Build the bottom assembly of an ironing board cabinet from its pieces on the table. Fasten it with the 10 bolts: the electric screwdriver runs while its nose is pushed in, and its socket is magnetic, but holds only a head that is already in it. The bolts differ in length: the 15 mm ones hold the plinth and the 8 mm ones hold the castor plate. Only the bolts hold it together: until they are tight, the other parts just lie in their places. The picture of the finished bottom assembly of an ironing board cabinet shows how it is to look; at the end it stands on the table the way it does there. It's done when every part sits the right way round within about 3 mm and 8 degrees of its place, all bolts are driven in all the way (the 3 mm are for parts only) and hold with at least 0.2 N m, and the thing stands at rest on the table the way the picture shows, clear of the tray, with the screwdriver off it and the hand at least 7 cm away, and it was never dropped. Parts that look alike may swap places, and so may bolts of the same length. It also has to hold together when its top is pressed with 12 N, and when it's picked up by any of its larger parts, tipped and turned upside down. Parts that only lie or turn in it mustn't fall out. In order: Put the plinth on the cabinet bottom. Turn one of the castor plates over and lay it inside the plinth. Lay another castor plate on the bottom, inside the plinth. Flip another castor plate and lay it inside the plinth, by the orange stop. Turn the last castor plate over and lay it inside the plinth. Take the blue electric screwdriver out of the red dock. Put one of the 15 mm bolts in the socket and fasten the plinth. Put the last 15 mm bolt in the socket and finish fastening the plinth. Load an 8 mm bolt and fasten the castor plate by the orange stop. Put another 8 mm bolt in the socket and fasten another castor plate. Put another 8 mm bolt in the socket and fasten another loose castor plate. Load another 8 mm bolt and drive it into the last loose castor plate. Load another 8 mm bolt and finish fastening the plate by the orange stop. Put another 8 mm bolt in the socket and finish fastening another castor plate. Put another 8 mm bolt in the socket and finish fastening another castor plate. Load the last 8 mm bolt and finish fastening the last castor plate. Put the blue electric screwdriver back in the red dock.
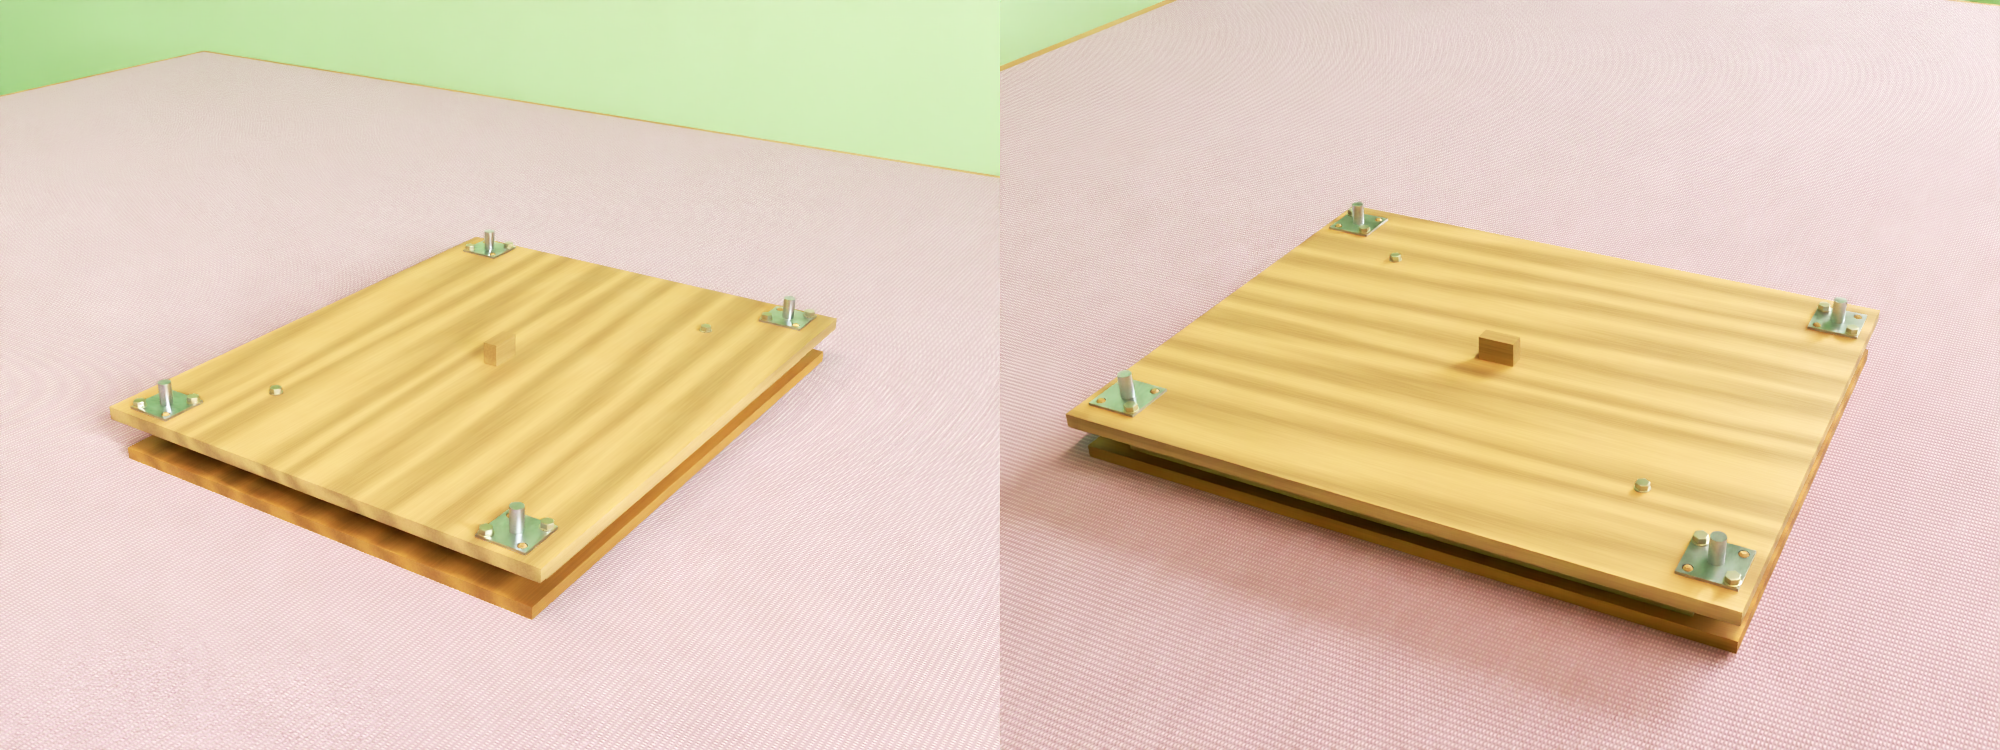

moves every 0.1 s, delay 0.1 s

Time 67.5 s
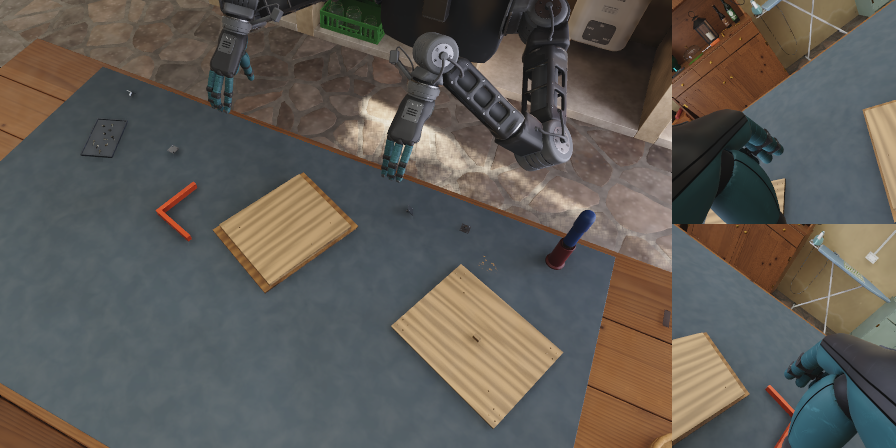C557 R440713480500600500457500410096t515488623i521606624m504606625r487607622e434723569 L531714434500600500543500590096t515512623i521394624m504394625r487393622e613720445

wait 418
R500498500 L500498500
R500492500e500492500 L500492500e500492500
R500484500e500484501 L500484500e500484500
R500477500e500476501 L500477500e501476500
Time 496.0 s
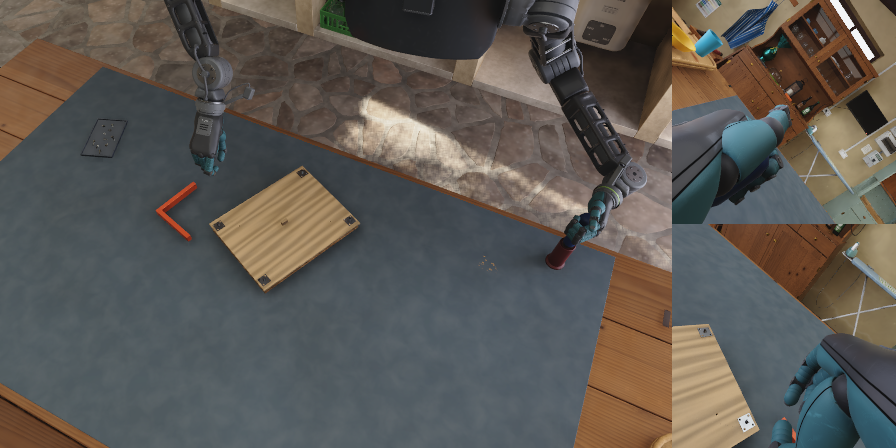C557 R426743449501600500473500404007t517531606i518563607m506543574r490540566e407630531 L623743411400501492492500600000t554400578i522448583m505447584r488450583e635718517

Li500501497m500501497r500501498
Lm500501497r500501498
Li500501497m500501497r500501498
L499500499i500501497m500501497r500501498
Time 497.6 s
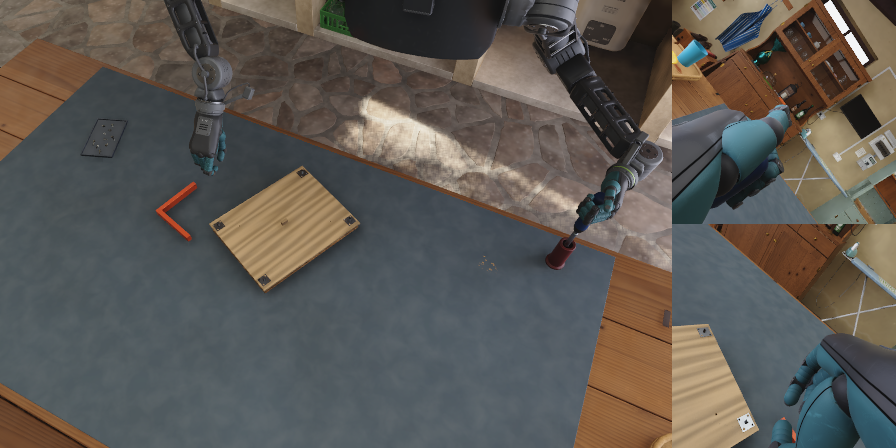C557 R426743449501600500473500404007t517531606i518563607m506543574r490540566e407630531 L622721410400500493493500600000t554400578i522452581m505452582r488454581e638714521

L500470500
L500478500i500501497
L500487500m500500496r500501497
Li500501496
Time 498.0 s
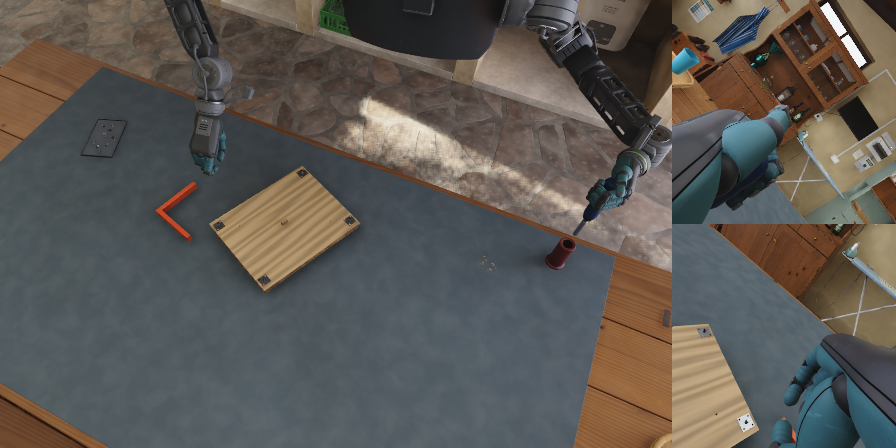C557 R426743449501600500473500404007t517531606i518563607m506543574r490540566e407630531 L622710410400500493493500600000t554400578i522453581m505453581r488455580e641711523

Lm500500496
Lr500501497
Li500501496m500500496
hold
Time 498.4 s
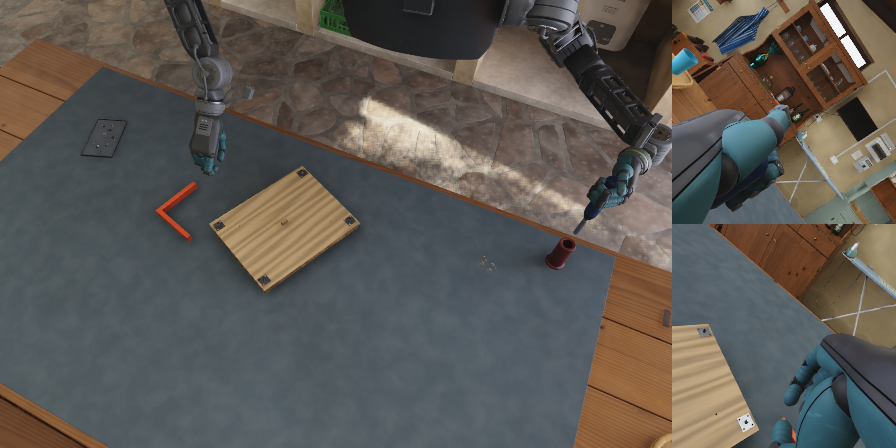C557 R426743449501600500473500404007t517531606i518563607m506543574r490540566e407630531 L622709410400500493493500600000t554400578i522454580m505454581r488456580e641711523

Lr500501497
Lm500500495
Lr500501496
hold
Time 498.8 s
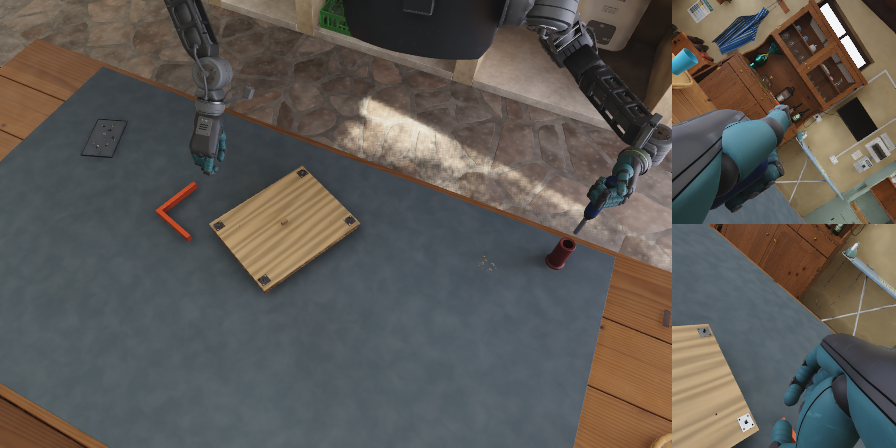C557 R426743449501600500473500404007t517531606i518563607m506543574r490540566e407630531 L622709410400500493493500600000t554400578i522455580m505455580r488457579e641711523

Lm500500495
Li500500496
hold
Li500500496m500500495
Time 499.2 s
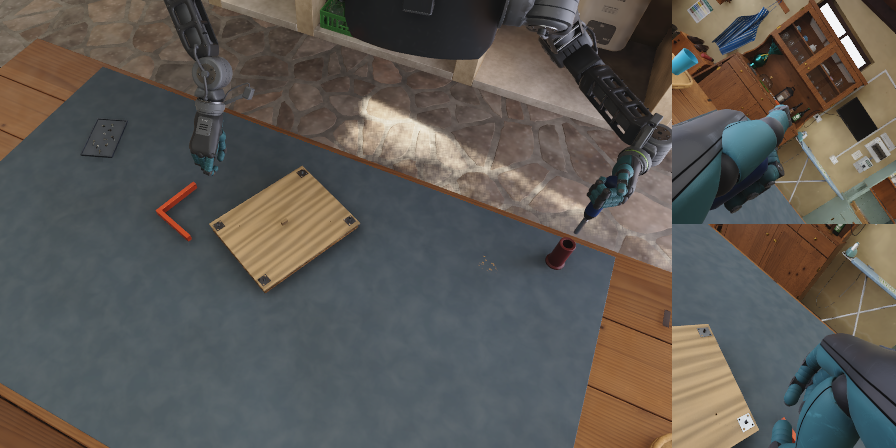C557 R426743449501600500473500404007t517531606i518563607m506543574r490540566e407630531 L622709410400500493493500600000t554400578i522455579m505456580r489458579e641711523

hold
hold
Li500500496
Lr500500496
hold
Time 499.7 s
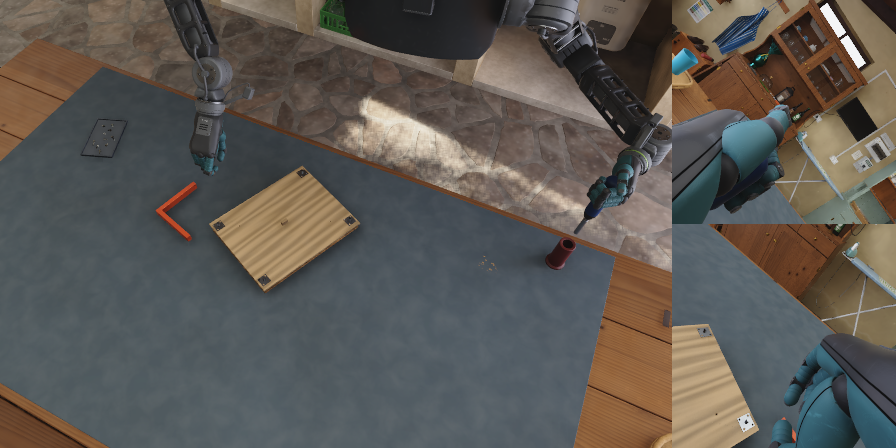C557 R426743449501600500473500404007t517531606i518563607m506543574r490540566e407630531 L622709410400500493493500600000t554400578i521456579m505456580r489458578e641711523

hold
Li501500496r500500496
hold
hold
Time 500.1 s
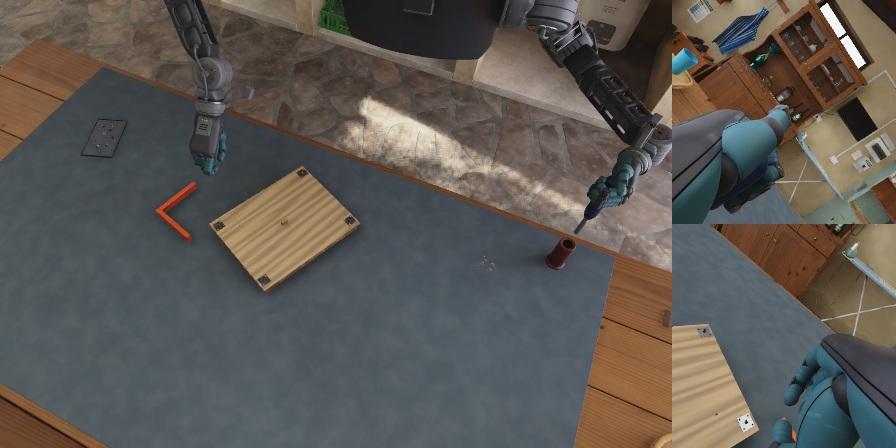C557 R426743449501600500473500404007t517531606i518563607m506543574r490540566e407630531 L622709410400500493493500600000t554400578i522456579m505456580r489459578e641711523

Li500500496m500500495r500500496
hold
hold
Li500500496r500500496
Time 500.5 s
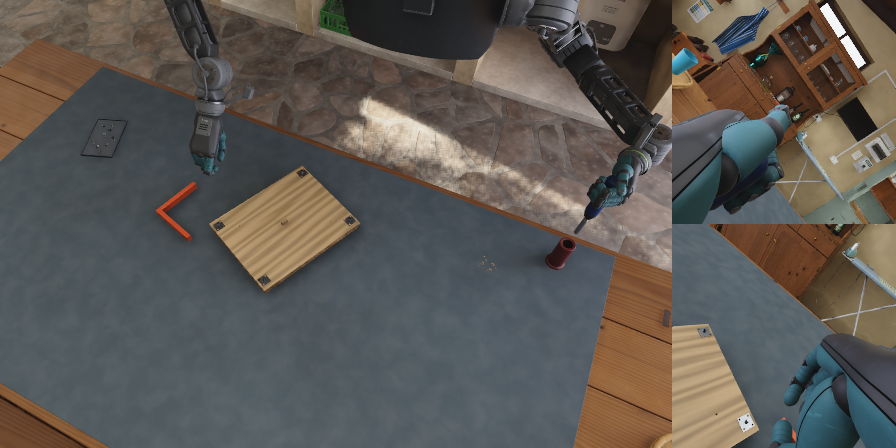C557 R426743449501600500473500404007t517531606i518563607m506543574r490540566e407630531 L622709410400500493493500600000t554400578i522457579m505457579r489459578e641711523

Lm500499495
hold
Lr500500496
hold
Li500500496
Lr500500496
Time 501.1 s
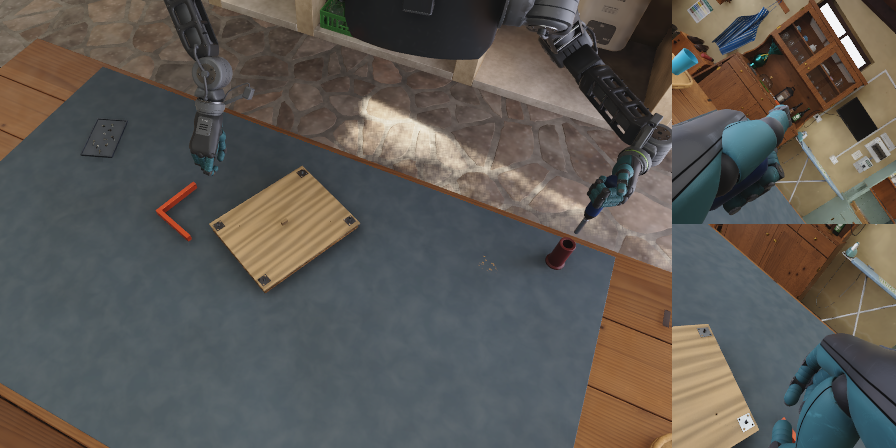C557 R426743449501600500473500404007t517531606i518563607m506543574r490540566e407630531 L622709410400500493493500600000t554400578i522457578m505457579r489460577e641711523

hold
Li500500495m500499495
hold
hold
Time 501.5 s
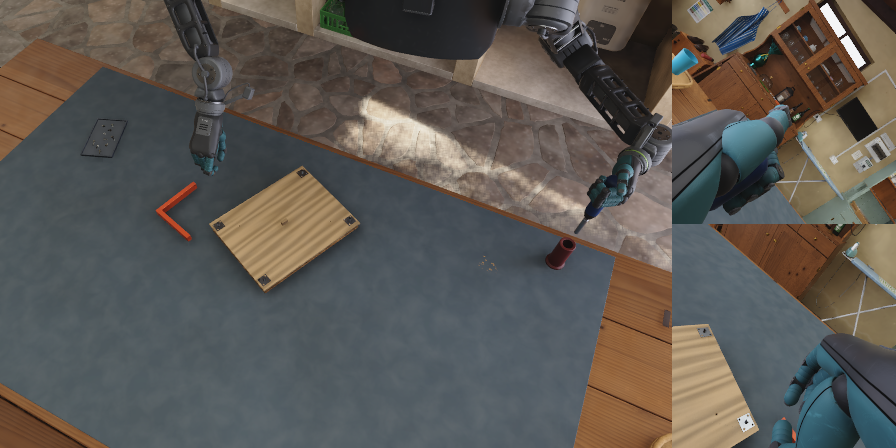C557 R426743449501600500473500404007t517531606i518563607m506543574r490540566e407630531 L622709410400500493493500600000t554400578i522458578m505458579r489460577e641711523

Lm500499495r500500496
hold
hold
hold
hold
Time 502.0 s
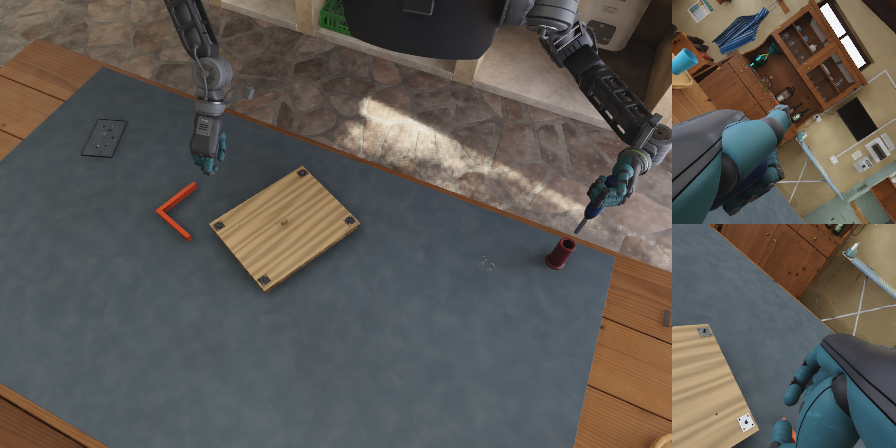C557 R426743449501600500473500404007t517531606i518563607m506543574r490540566e407630531 L622709410400500493493500600000t554400578i522458578m505458579r489460577e641711523

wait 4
R500501500 L500499500
R500504500
R500508500 Le504504501
R500511500 L501499500e505508502
R501513500 Le506511502
